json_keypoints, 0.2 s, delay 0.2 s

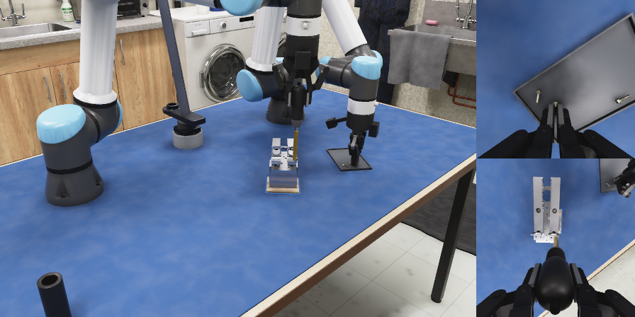R 468 10 272, -4 2 -100, 71 71 -1, 35. L 485 265 28, 0 1 -100, -36 93 1, 2. Camera 1119 -760 592, -68 59 -44, 66 75 -1
{"right": {"points": [472.8, 7.1, 392.1, 448.6, -9.8, 272.6, 487.5, 29.1, 271.9]}, "left": {"points": [485.1, 264.2, 148.1, 480.7, 275.4, 28.2, 488.8, 254.5, 28.0]}}

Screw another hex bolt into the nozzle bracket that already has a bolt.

{"right": {"points": [472.6, 7.1, 392.1, 460.9, 2.6, 272.4, 475.1, 16.7, 272.1]}, "left": {"points": [485.1, 264.2, 151.1, 481.2, 274.3, 31.2, 488.3, 255.6, 31.0]}}
